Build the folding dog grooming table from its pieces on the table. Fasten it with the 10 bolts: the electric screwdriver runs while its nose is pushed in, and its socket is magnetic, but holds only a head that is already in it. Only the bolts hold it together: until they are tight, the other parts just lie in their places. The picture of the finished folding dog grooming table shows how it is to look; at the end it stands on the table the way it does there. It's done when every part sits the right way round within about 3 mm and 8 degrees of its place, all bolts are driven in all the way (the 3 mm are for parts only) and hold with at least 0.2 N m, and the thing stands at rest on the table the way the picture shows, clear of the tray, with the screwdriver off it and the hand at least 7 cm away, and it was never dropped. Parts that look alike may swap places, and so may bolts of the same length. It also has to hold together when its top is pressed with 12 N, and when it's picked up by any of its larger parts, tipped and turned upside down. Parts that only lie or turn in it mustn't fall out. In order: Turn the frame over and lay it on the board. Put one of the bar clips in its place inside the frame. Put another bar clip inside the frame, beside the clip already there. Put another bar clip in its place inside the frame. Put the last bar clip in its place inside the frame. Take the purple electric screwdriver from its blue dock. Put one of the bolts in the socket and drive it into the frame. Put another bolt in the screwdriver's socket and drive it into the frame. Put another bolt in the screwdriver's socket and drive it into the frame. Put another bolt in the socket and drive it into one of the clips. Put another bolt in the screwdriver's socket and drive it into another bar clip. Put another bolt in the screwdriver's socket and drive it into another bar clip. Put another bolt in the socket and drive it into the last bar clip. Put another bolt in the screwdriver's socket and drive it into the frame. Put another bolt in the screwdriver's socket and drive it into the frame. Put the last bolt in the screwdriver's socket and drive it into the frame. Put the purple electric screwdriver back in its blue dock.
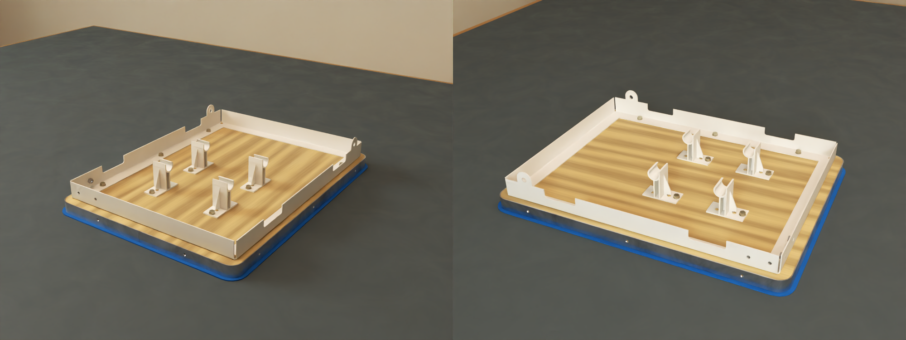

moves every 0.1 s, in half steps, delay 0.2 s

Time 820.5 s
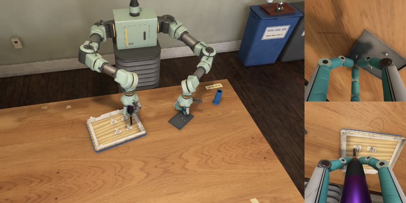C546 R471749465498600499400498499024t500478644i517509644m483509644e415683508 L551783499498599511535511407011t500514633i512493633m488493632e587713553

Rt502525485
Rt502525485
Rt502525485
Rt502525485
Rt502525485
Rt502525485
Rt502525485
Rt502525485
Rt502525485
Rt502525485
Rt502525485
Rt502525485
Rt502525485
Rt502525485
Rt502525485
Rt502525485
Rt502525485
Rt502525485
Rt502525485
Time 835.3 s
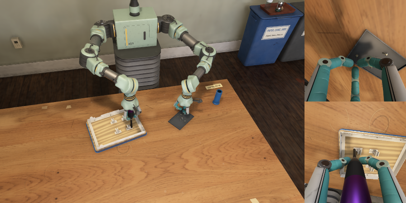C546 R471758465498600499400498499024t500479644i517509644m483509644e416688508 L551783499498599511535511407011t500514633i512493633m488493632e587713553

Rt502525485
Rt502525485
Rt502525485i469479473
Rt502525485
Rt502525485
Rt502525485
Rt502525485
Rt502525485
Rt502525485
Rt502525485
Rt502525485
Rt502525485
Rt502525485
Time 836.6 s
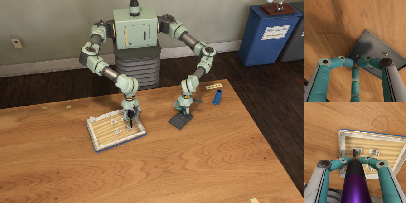C546 R471758465498600499400498499024t500479644i517509644m483509644e416685508 L551783499498599511535511407011t500514633i512493633m488493632e587713553

Rt502525485
Rt502525485
Rt502525485
Rt502525485
Rt502525485
Rt502525485
Rt502525485
Rt502525485
Rt502525485
Rt502525485
Rt502525485
Rt502525485
Rt502525485
Rt502525485
Rt502525485
Rt502525485
Rt502525485
Rt502525485
Rt502525485
R497504503t502525485
R497498503t502525485 L499498503
R497490503t502525485
R497480503t502525485 L499502503
R497466503t502525485 L499504503
R496448502t502525485 L499506503
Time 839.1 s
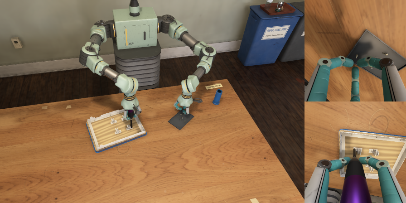C546 R471757465498600499400498499024t500479644i517509644m483509644e416685508 L551783499498599511535511407011t500514633i512493633m488493632e587713553

R497440503t502525485 L500506504
R498450505t502525485 L499506503
R500466504t502525485 L500508500
R499480503t502525485 L499508498
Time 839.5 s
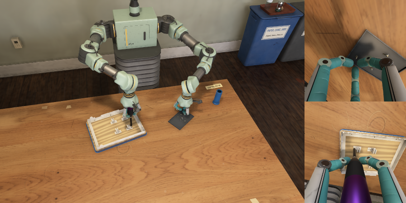C546 R470751465498600499400498499024t500478644i517509644m483509644e416681509 L552784499498599511535511407011t500514633i512493633m488493632e587714554

Rt502525485 L498510501
Rt502525485 L498510501
Rt502525485 L499512503
Rt502525485 L499510503
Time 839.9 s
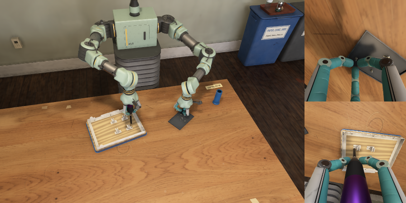C546 R470747465498600499400498499024t500478644i517509644m483509644e416678509 L552786498498599511535511407011t500514633i512493633m488493632e587715553

Rt502525485 L499510503
Rt502525485
Rt502525485 L498502501
Rt502525485m522486485
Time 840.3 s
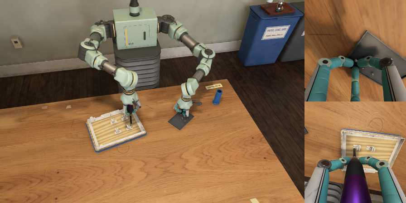C546 R470747465498600499400498499024t500478644i517509644m483509644e416678509 L552788498498599511535511407011t500514633i512493633m488493632e586716553

Rt502525485 L497500503t500499500i499501499m501500500
Rt502525485 Lt500498499i496502497m503502498
Rt502525485 Lt500496497i493504495m506504496
R499496503t502525485 Lt500495498i493504496m506504496
Rt502525485
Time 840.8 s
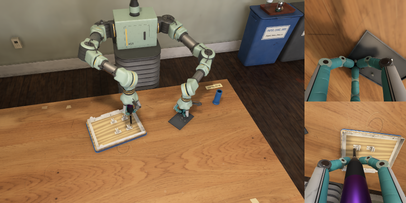C546 R470747465498600499400498499024t500478644i517509644m483509644e416678509 L551789498498599511535511407006t500512631i510495631m490494631e586717553

Rt502525485 Lt500497499m504502498
Rt502525485 Lt500497499i496503498
Rt502525485
Rt502525485 Lt500496498m504502497
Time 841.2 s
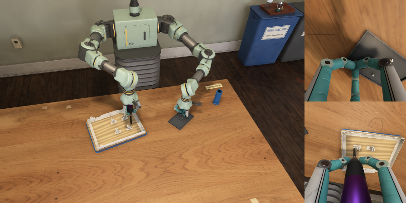C546 R470747465498600499400498499024t500478644i517509644m483509644e416678509 L551789499498599511535511407001t500510631i507496630m493496630e586717553

Rt502525485 Li495504497
Rt502525485 L499494503m505502497
Rt502525485 L498490501
Rt502525485 L498480501
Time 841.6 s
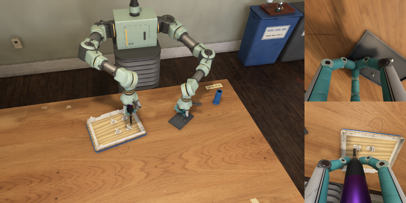C546 R470747465498600499400498499024t500478644i517509644m483509644e416679509 L551789498498599511535511407000t500509631i506495630m493496631e586717553

Rt502525485 L498464501t500498499i497502498m503502498
Rt502525485 L497452503t500498500i498502499m502501499
Rt502525485 L497450503
Rt502525485 L499462503
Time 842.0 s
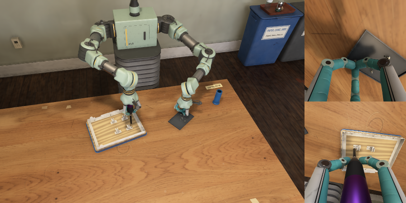C546 R470747465498600499400498499024t500478644i517509644m483509644e416679509 L551786498498599511535511407000t500509631i506496631m493496631e586715553

Rt502525485 L499478503t500498499i497502498m503502498
Rt502525485 L499490503
Rt502525485
Rt502525485
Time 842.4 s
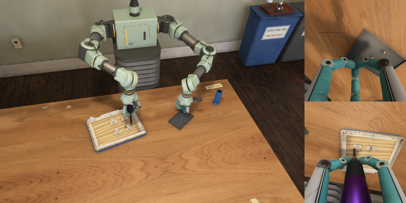C546 R470747465498600499400498499024t500478644i517509644m483509644e416678509 L551780498498599511535511407000t500508631i506496631m493496631e587711553

Rt502525485
Rt502525485
Rt502525485
Rt502525485
Rt502525485
Rt502525485
Rt502525485
Rt502525485
Rt502525485
Rt502525485
Rt502525485
Rt502525485
Rt502525485
Rt502525485
Rt502525485
Rt502525485
Rt502525485
Rt502525485
Rt502525485
Rt502525485
Rt502525485
Rt502525485
Rt502525485
Rt502525485
Rt502525485
Rt502525485
Rt502525485
Rt502525485
Rt502525485
Rt502525485
R499490503t502525485 L499490503
R499482503t502525485 L496480502
R497466503t502525485 L496458502
R497450503t502525485 L497438503
R501432506t502525485 L490422502494516511500
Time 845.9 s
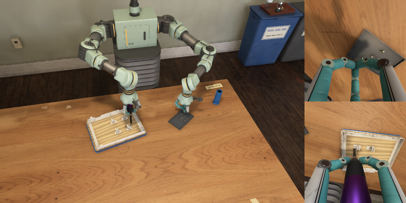C546 R471746465498600499400498499024t500478644i517509644m483509644e416678509 L551778498498599511535511407000t500508631i506496631m493496631e588711553

R509418511t502525485 L475416502487538525500
R521412523500498500500t502525485 L461428502479560537500
R531412535500496500500t502525485 L453446503473572543500
R540418550498494501500t502525485 L449466503465576544500
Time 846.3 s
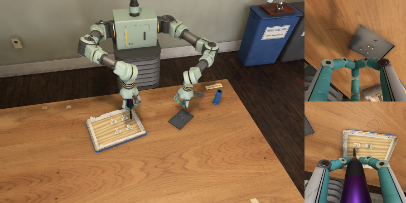C546 R471735466498600499400498499024t500478644i517509644m483509644e417672511 L548766498491599507521509403000t500508631i506496631m493496631e590705555

R549426562498492501500t502525485 L444476503460576544500
R557438571500492500500t502525485 L444482503455574542500
R562448576500490500500t502525485 L444484503452572539500
R563454579500490500500t502525486m523487485 L446488502446568537500
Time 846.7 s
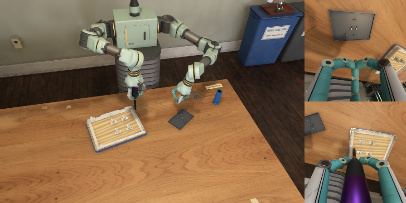C546 R479722474498600498400498495024t500478644i517509644m483509644e420663514 L539760498467594496477488404000t500508631i506496631m493496631e595707560

R564456581500490500500t502525485 L444488501441566535500
R563462579500492500500t502525485 L445488500436564533500
R561468574499492498500t502525485 L444488501431560532500e501566528
R547486558499492498500t502525485 L445488500428556530500
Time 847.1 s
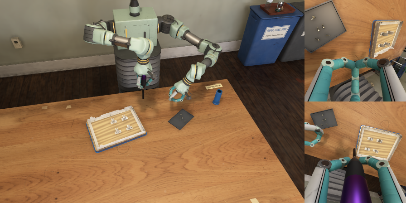C546 R490714488498600498401497489024t500478644i517509644m483509644e425657517 L529757497444581486447452430000t500508631i506496631m493496631e598715566

R529502537t502525485 L444490501425552529500
R513514519t502525485 L444490501422548526500
R501516508t502525485 L441492500419544525500
R497512503t502525485 L444490501414538523500
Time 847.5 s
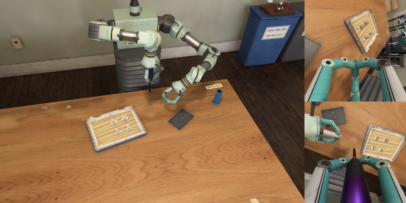C546 R498713497498600497401498485024t500478644i517509644m483509644e431654519 L519755497425562477442421478000t500508631i506496631m493496631e598725571

R497506503t502525485 L444490501411534522500
Rt502525485 L444488503410528520500
Rt502525485 L444490501410524520500
R498496501t502525485 L445490500416518517500
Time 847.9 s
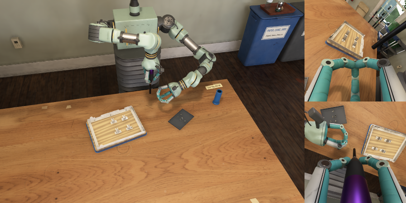C546 R498715497498600498401498485024t500478644i517509644m483509644e431656518 L509753496412537471454418533000t500508631i506496631m493496631e595738575

R498498501t502525485 L452492499426512515500
Rt502525485 L463492501444506512500
Rt502525485 L477494502462502508500
Rt502525485 L486496504477500503500
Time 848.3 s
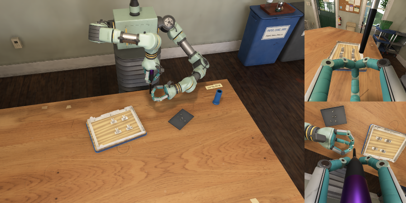C546 R499716497498600498401498485024t500478644i517509644m483509644e431656518 L500751496406513468466440573000t500508631i506496631m493496631e587752577

Rt502525485
Rt502525485
Rt502525485
Rt502525485 L498496501
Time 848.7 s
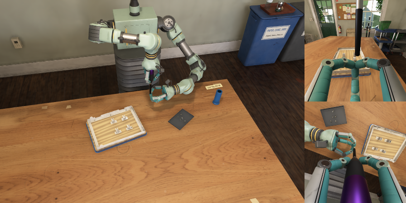C546 R499716497498600498401498485024t500478644i517509644m483509644e431656518 L499751496406507467468450580000t500508631i506496631m493496631e583757579

Rt502525485
Rt502525485
Rt502525485
Rt502525485
Rt502525485
Rt502525485
Rt502525485
Rt502525485
Rt502525485
Rt502525485
Rt502525485
Rt502525485
Rt502525485
Rt502525485
Rt502525485
Rt502525485
Rt502525485
Rt502525485
Rt502525485
Rt502525485
Rt502525485m522486485
Rt502525485
Rt502525486
Rt502525486
Rt502525486
Rt502525485
Rt502525485
Rt502525485
Rt502525485
Rt502525485
Rt502525485
Rt502525485
Rt502525485
Rt502525485
Rt502525485
Rt502525485
Rt502525485
Rt502525485
Rt502525485
Rt502525485
Rt502525485
Rt502525485
Rt502525485
Rt502525485
Rt502525485
Rt502525485
Rt502525485
Rt502525485
Rt502525485
Rt502525485m523487485
Rt502525485
Rt502525485
Rt502525485
Rt502525485
Rt502525485
Rt502525485
Rt502525485
Rt502525485
Rt502525485
Rt502525485
Rt502525485
Rt502525485
Rt502525485
Rt502525485
Rt502525485
Rt502525485
Rt502525485
Rt502525485
Rt502525485
Rt502525485
Rt502525485
Rt502525485
Rt502525485
Rt502525485
Rt502525485
Rt502525485
Rt502525485
Rt502525485
Rt502525485
Rt502525485
Rt502525485
Rt502525485
Rt502525485
Rt502525485
Rt502525485
Rt502525485
Rt502525485
Rt502525485
Rt502525485
Rt502525485
Rt502525485
Rt502525485
Rt502525485
Rt502525485
Rt502525485
Rt502525485
Rt502525485
Rt502525485
Rt502525485
Rt502525485
Rt502525485
Rt502525485
Rt502525485
Rt502525485
Rt502525485
Rt502525485
Rt502525485
Rt502525485m522486485
Rt502525485
Rt502525485
Rt502525485
Rt502525485
Rt502525485
Rt502525485
Rt502525485
R498498501t502525485
R501502497500504500500t502525485
R500504496t502525485
R501502497500504500500t502525485
R498498501t502525485
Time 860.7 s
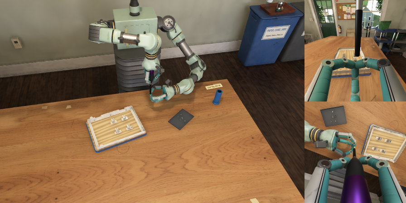C546 R499716497498600498401498486024t500478644i517509644m483509644e432657518 L499751496406507467468450580000t500508631i506496631m493496631e583757579

Rt502525485
Rt502525485i469479472
Rt502525485
Rt502525485m522487485
Rt502525485i469479473
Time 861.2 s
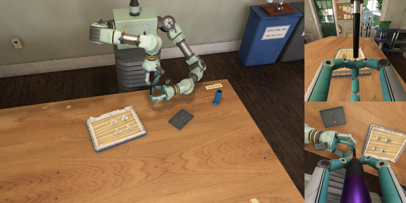C546 R499717496498600498401498488024t500478644i517509644m483509644e432657518 L499751496406507467468450580000t500508631i506496631m493496631e583757579

Rt502525485
Rt502525485
Rt502525485
Rt502525485
Rt502525485
Rt502525485
Rt502525485
Rt502525485
Rt502525485
Rt502525485
Rt502525485
R498498501t502525485
R498504501t502525485
R496510502t502525485
R496510502t502525485
Rt502525485
Rt502525485
R497496503t502525485
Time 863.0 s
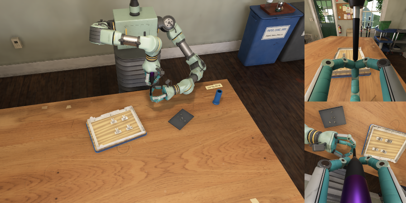C546 R499719496498600498401498488024t500478644i517509644m483509644e432658517 L499751496406507467468450580000t500508631i506496631m493496631e583757579

Rt502525485
Rt502525485
Rt502525485
Rt502525485
Rt502525485
Rt502525485
Rt502525485
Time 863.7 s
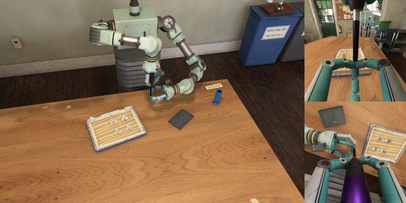C546 R499719496498600498401498488024t500478644i517509644m483509644e432658517 L499751496406507467468450580000t500508631i506496631m493496631e583757579

Rt502525485
Rt502525485
Rt502525485
Rt502525485
R496498502t502525485
Rt502525485
R498498501t502525485
Rt502525485
Rt502525485i468479472
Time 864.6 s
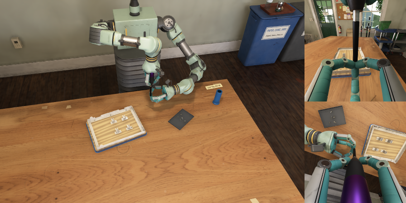C546 R499719496498600498401498488024t500478644i517509644m483509644e432659517 L499751496406507467468450580000t500508631i506496631m493496631e583757579

R496492502t502525485
R496488502t502525485i469479472
R496482502t502525485
R497478503t502525485
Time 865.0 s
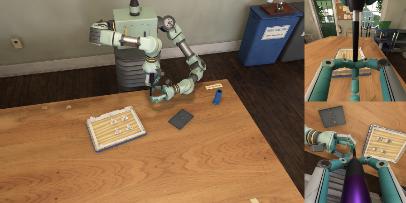C546 R499719496498600498401498488024t500478644i517509644m483509644e432659517 L499751496406507467468450580000t500508632i506496631m493496631e583757579

R498478505t502525485
R497480508t502525485 Lt500497498i496502498m504502497
R494480507t502525485 Li496502497m505503497
R498500501t502525485 Lt500496498i495503497m506503496
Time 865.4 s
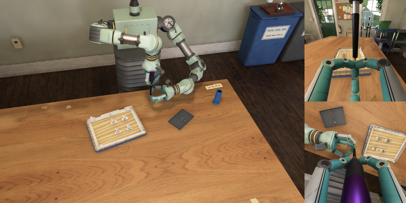C546 R499717496498600498401498488024t500478644i517509644m483509644e432657518 L499751496406507467468450580000t500508632i506497631m493496631e583757579

R497504499t502525485 Lm506504496
Rt502525485
Rt502525485 Lt500496498i494503497
Rt502525485 Lm506503496
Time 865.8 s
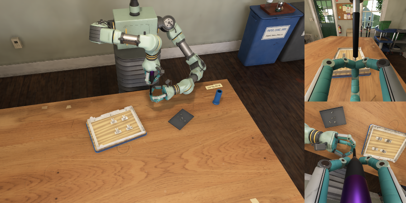C546 R499717496498600498401498487024t500478644i517509644m483509644e432657518 L499751496406507467468450580000t500507631i506497631m494496631e583757579

Rt502525485 Li494503496
Rt502525485 Lt500495497m507504495
Rt502525485
Rt502525485
Rt502525485
Rt502525485
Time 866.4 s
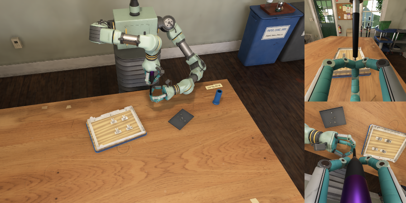C546 R499717496498600498401498488024t500478644i517509644m483509644e432657518 L499751496406507467468450580000t500507632i506497631m494497632e583757579

Rt502525485
Rt502525485
Rt502525485
Rt502525485
Rt502525485
Rt502525485
Rt502525485
Rt502525485
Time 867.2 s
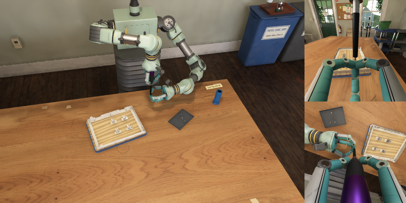C546 R499717496498600498401498488024t500478644i517509644m483509644e432657518 L499751496406507467468450580000t500507632i506497631m494497632e583757579

Rt502525485
Rt502525485
Rt502525485
Rt502525485
Rt502525485
Rt502525485
Rt502525485
Rt502525485
Rt502525485
Rt502525485
Rt502525485
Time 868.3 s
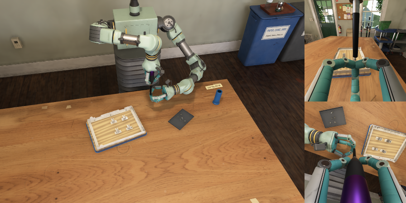C546 R499717496498600498401498488024t500478644i517509644m483509644e432657518 L499751496406507467468450580000t500507632i506497631m494497632e583757579

Rt502525485
Rt502525485
Rt502525485
Rt502525485
Rt502525485
Rt502525485
Rt502525485
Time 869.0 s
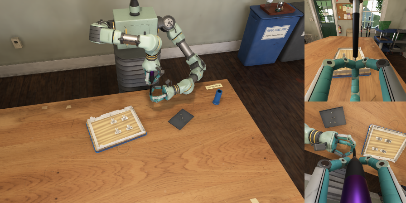C546 R499717496498600498401498488024t500478644i517509644m483509644e432657518 L499751496406507467468450580000t500507632i506497631m494497632e583757579

Rt502525485
Rt502525485
Rt502525485
Rt502525485
Rt502525485
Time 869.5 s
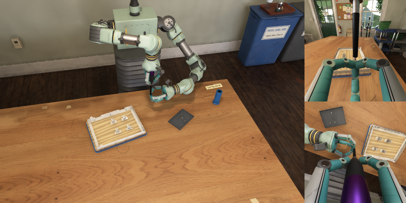C546 R499717496498600498401498488024t500478644i517509644m483509644e432657518 L499751496406507467468450580000t500507632i506497631m494497632e583757579

Rt502525485
Rt502525485
Rt502525485
Rt502525485
Rt502525485
Rt502525485
R497494503t502525485 L499498503t500497498i495502497m505503497
R499488503t502525485m523488485 L507498506t500496497i494503496m507504495
R493486499t502525485 L519500509m506503496
R479488487t502525485i469478473 L537502514t500499499i498501498m503501498
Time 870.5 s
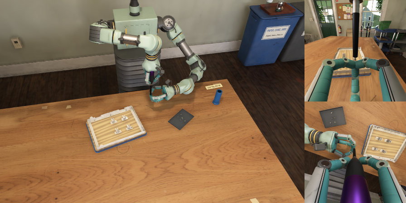C546 R499717496498600498401498488024t500478644i517509644m483509644e432657518 L499751496406507467468450580000t500507632i506497631m494497632e583757579

R459500472t502525485 L557506514508498492500t500505500i504497500m497498500
R435516452t502525485 L575512506525496478500t500507501i506496501m494497501
R416532439t502525485 L585516493545492463500m495497501
R406542430t502525485 L586520482559486450500
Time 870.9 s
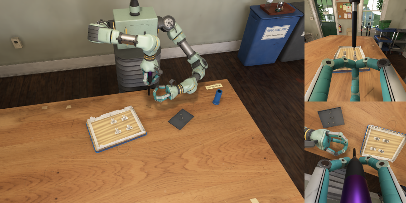C546 R495716493498600498401498488024t500478644i517509644m483509644e430656518 L506752498406510466466449579002t500510632i508496631m492496632e586756582

R402548427500502500500t502525485m522487485 L582522473566478442500
R404548426t502525485 L580522469567472438500i501499500
R404548426t502525485 L578520468563466435500
R407546427t502525485 L577522466561460434500
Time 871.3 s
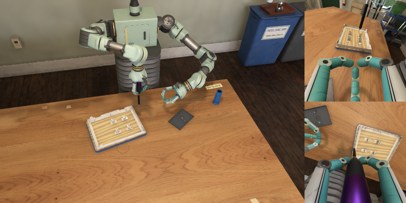C546 R480724480498600498401498488024t500478644i517509644m483509644e419661515 L521757494417547468444438555011t500514633i511493632m488493633e597739579

R411546428501500502500t502525485 L574522465556456434500
R415546430t502525485 L574524465549452433500
R424550437t502525485 L572524466544448431500
R440556454t502525485 L571528469537446429500
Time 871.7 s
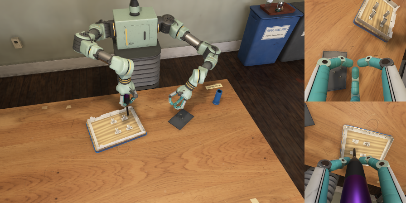C546 R465733467498600499401498488024t500478644i517509644m483509644e411668513 L536763489449583477414452516012t500514633i512493632m488493633e597721567

R461558471t502525485 L566536471531448432500
R481554487t502525485 L553552477523456442500
R494544496t502525485i469478472 L537564484514468457500
R501528502t502525485 L519566494
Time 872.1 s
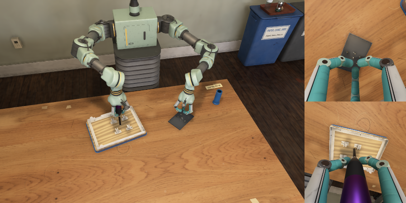C546 R455743458498600499401497488024t500478644i517509644m483509644e408675511 L550770483492599489403490480012t500514633i512493632m488493633e589708554

R502514504t502525485 L507556501
R501504506t502525485 L502538504
Rt502525485 L497520503499500498500
Rt502525485 L496508502
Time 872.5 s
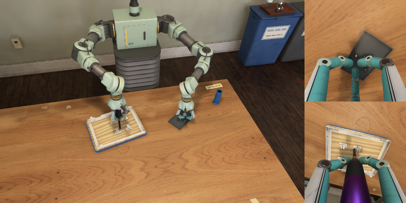C546 R455749458497600499401497489024t500478644i517509644m483509644e408679510 L554780482508599493405505469012t500514633i512493632m488493633e582710548

Rt502525485
Rt502525485 L497500503
Rt502525485
Rt502525485
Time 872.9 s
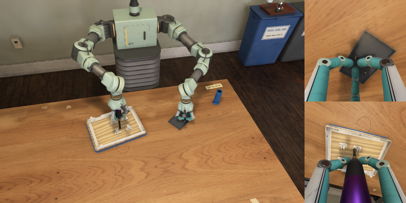C546 R455749458497600499401497488024t500478644i517509644m483509644e407679510 L554783482508599493405506469012t500514633i512493632m488493633e581711548

Rt502525485
Rt502525485
Rt502525485
Rt502525485
Rt502525485
Rt502525485
Rt502525485
Rt502525485
Rt502525485
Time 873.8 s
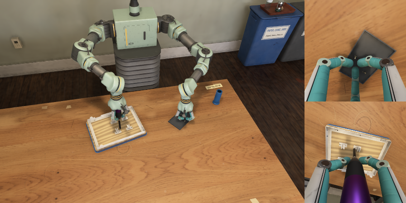C546 R455749458497600499401497488024t500478644i517509644m483509644e407679510 L553783482508599493405506469012t500514633i512493632m488493633e581711548

Rt502525485
Rt502525485
Rt502525485
Rt502525485
Rt502525485
Rt502525485
Rt502525485
Rt502525485
Rt502525485
Rt502525485
Rt502525485
Rt502525485
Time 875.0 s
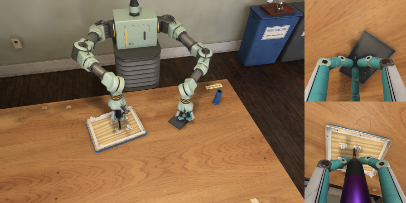C546 R455749458497600499401497488024t500478644i517509644m483509644e407679510 L553783482508599493405506469012t500514633i512493632m488493633e581711548

Rt502525485
Rt502525485
Rt502525485
Rt502525485
Rt502525485
Rt502525485
